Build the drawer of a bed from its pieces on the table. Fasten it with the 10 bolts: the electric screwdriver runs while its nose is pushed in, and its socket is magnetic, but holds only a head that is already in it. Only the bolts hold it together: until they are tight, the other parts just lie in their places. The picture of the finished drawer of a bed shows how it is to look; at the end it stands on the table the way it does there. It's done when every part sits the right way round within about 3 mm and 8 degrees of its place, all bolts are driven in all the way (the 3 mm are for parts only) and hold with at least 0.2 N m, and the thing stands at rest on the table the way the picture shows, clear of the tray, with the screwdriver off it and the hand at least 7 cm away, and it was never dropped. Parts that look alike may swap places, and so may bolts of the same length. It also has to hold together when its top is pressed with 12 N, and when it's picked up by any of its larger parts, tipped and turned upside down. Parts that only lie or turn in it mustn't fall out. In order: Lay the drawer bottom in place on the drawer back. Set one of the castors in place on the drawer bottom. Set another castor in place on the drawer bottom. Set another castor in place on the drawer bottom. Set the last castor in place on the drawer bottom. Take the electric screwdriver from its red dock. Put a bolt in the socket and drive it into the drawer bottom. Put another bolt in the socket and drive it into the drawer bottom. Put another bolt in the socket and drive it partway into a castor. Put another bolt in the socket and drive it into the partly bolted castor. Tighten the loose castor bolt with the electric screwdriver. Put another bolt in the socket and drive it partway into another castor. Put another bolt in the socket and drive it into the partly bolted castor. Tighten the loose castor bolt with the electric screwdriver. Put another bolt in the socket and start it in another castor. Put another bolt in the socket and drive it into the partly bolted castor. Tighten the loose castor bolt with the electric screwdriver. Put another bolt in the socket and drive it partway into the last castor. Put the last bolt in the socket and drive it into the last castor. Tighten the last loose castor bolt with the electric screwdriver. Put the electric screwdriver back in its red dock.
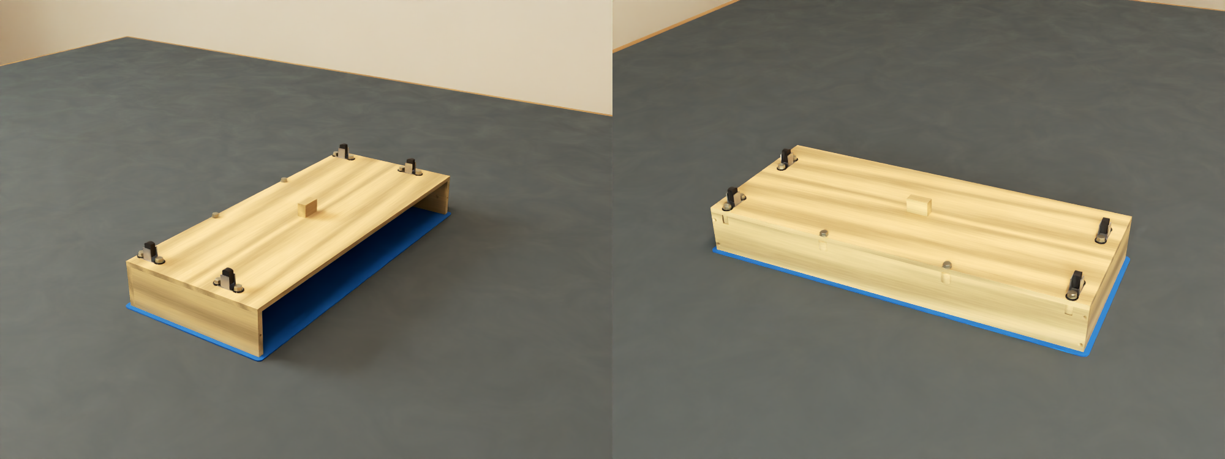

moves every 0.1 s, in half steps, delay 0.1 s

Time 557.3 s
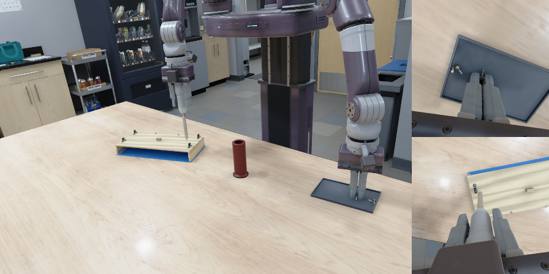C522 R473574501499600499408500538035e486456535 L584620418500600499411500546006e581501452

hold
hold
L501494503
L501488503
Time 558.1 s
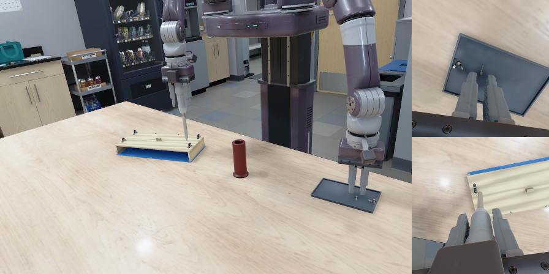C522 R473574501499600499408500538035e486456535 L584615419500600499411500546014e581496452

L497438496502514501500
L497452496502524501500
L499470497500538500500
L498484499500552500500
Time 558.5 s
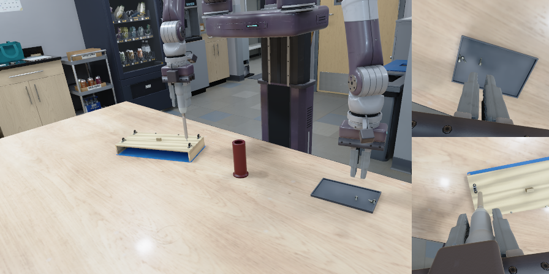C522 R473574501499600499408500538035e486456535 L583603417500600499417500556011e581484451

L498492499502562501503
L500496500502566501500
L500498500500568500497
L499496502500568500500
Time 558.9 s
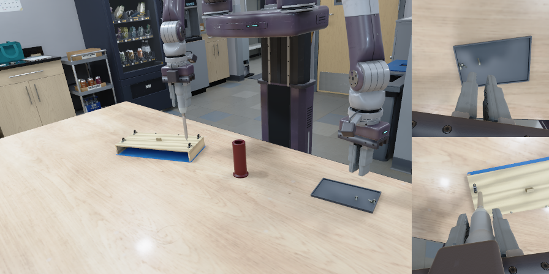C522 R473574501499600499408500538035e486456535 L583601417500600500450499586014e581483451

L499496502500568500500
L500496500500568500500
L500498500500564500500
L500498500500562500500
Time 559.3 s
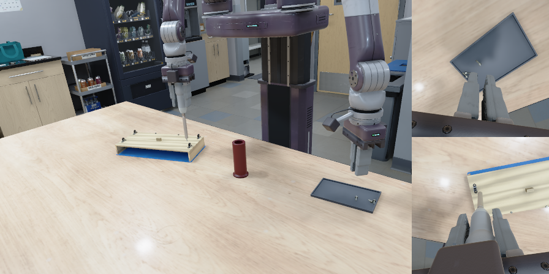C522 R473574501499600499408500538035e486456535 L583601416500600501499499600011e581483451

L499498502500564500503
L497498501500566500500
L498498499500566500497
L499498502500568500500
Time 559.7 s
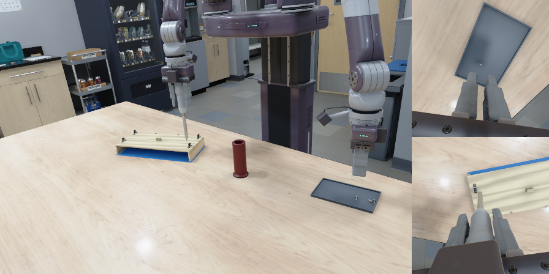C522 R473574501499600499408500538035e486456535 L582601416500600501547499588014e580483451

L499498502500568500500
L497496501500568500500
L497496501500568500500
L499498502500568500500
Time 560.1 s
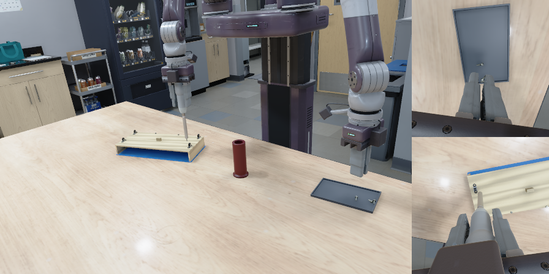C522 R473574501499600499408500538035e486456535 L582601415500600501585499553009e580484451

L499498502500568500500
L497496501500566500500
L497498501500566500500
L499498502500566500500
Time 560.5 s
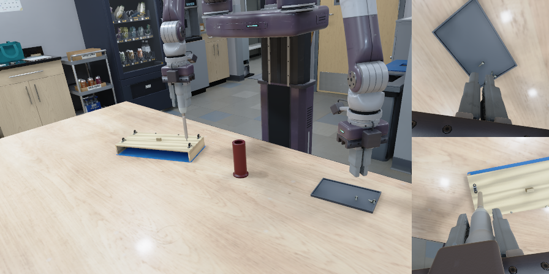C522 R473574501499600499408500538035e486456535 L582601415501600501600499504009e580484451

L500504500500558500500
L499512497500546500500
L499524497500534500500
L497532496500520500500
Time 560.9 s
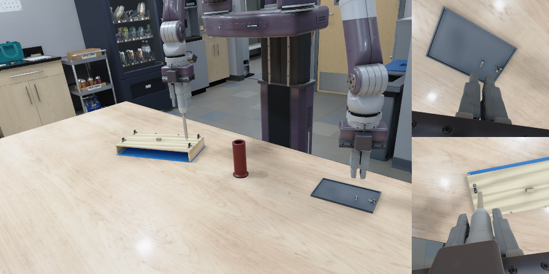C522 R473574501499600498408500538035e486456535 L581603414501600501592500461009e579486451

L497530496497508501500
L498520499497502501500
L500510500
hold
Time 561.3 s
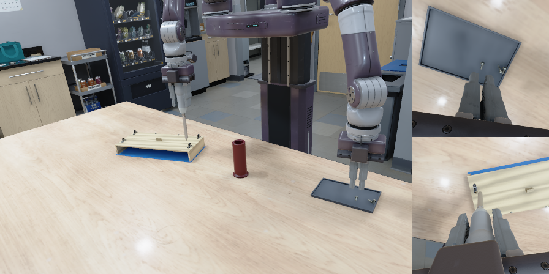C522 R473574501499600499408500538035e486456535 L581610413500600501588500452009e579493451

hold
hold
hold
hold
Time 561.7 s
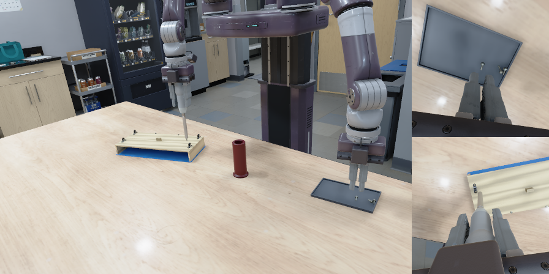C522 R473574501499600499408500538035e486456535 L581610413500600500588500452009e579494451

hold
hold
hold
hold
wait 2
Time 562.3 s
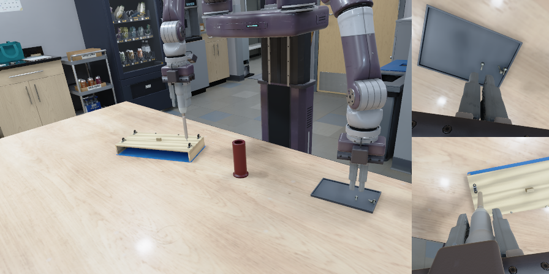C522 R473574501499600499408500538035e486456535 L581610413500600500588500453009e579494451

hold
L501502503
L500510500
L499520502500502500500
L499526502
L499526502
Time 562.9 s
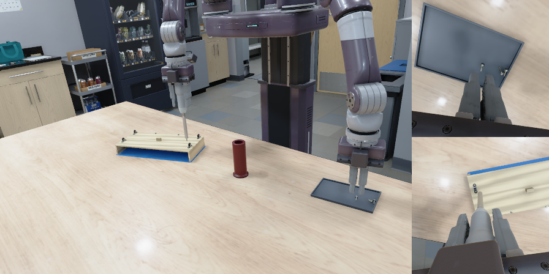C522 R473574501499600498408500538035e486456535 L581613413500600501588500452009e579497451

L498522499
L499518502
L501512503
L501506503
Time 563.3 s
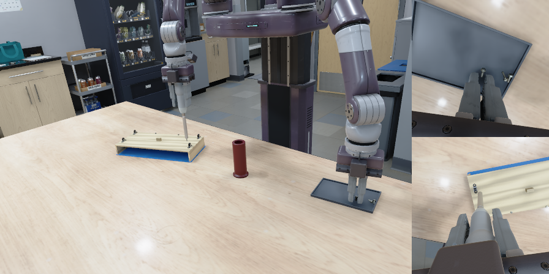C522 R473574501499600499408500538035e486456535 L581619413500600501588500452009e579504453

L500504504
L500502504
hold
L500500504500502500500
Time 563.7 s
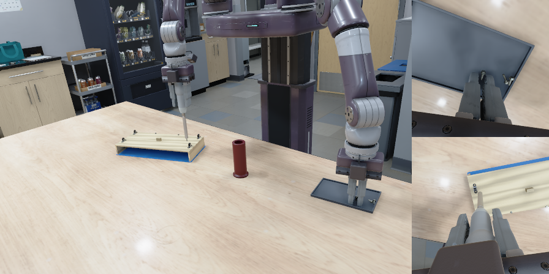C522 R473574501499600498408500538035e486456535 L581620413500600500588500452009e579506453

hold
hold
hold
hold
hold
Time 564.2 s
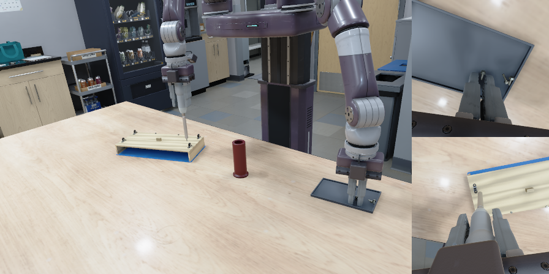C522 R473574501499600499408500538035e486456535 L581620413500600500587500451009e579506453

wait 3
L500498504
L500498504500500500491
hold
L501498503
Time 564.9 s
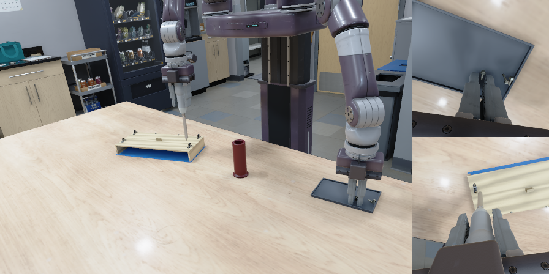C522 R473574501499600499408500538035e486456535 L581620413500600500587500451001e579506453

hold
hold
hold
hold
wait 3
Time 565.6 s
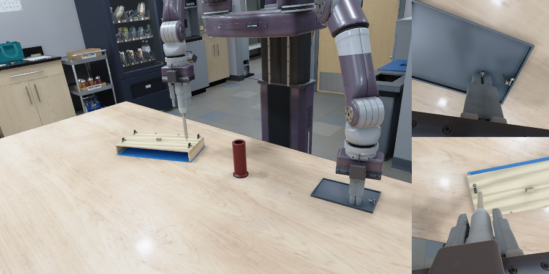C522 R473574501499600499408500538035e486456535 L581620413500600500587500451002e579506453

hold
hold
hold
hold
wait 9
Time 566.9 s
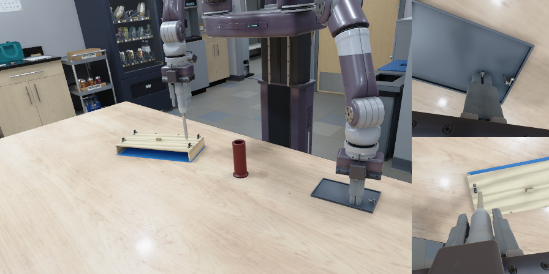C522 R473574501499600499408500538035e486456535 L581620413500600500587500451002e579506453

L499496502
L499490502
L496476503
L493458506
L487444509
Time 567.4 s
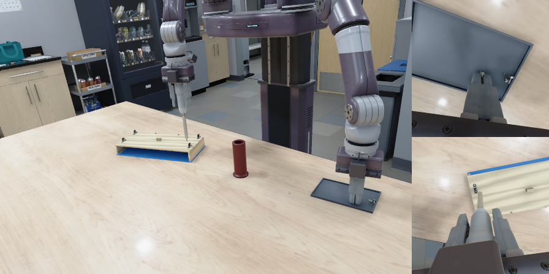C522 R473574501499600499408500538035e486456535 L580618413500600500587500451002e579503453

L481434513502498501500
L471436520505494504500
L459442525507486508500
L444454534510478511500
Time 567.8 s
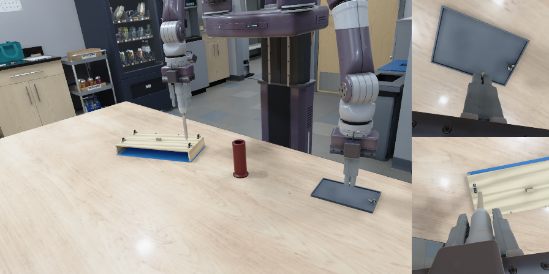C522 R473574501499600499408500538035e486456535 L576605415499600500588501453002e576488451

L429464544515470516500
L416472551520464518500
L408476554525460518500
L406474555526460519500
